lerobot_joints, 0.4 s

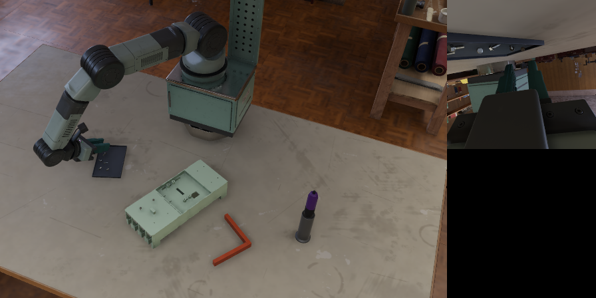R joints 29 80 -7 68 -5 91 -11, 298 -277 45, -81 29 -50, -34 -94 0, 22. Camera 1344 531 1347, -66 -23 -72, -37 93 4
{"j1.pos": 29.4, "j2.pos": 79.8, "j3.pos": -6.7, "j4.pos": 67.8, "j5.pos": -5.5, "j6.pos": 91.3, "j7.pos": -11.0, "grip.pos": 24}

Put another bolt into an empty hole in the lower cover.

{"j1.pos": 29.2, "j2.pos": 81.1, "j3.pos": -7.0, "j4.pos": 68.2, "j5.pos": -6.8, "j6.pos": 90.6, "j7.pos": -12.0, "grip.pos": 24}
